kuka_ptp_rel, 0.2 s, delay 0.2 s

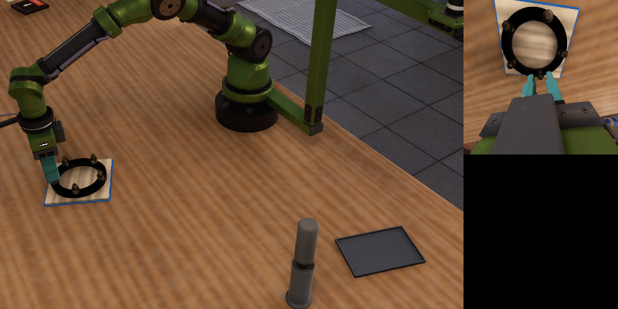R joints -13 49 -22 75 -1 71 159, 524 -2 53, 1 0 -100, 17 99 0, 24. Camera 685 932 802, -44 -64 -63, -83 56 0

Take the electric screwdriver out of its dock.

PTP_REL {A1 -2.27, A2 -3.48, A3 2.04, A4 2.03, A5 -3.44, A6 1.55, A7 -7.27}
GRIP(35.0)
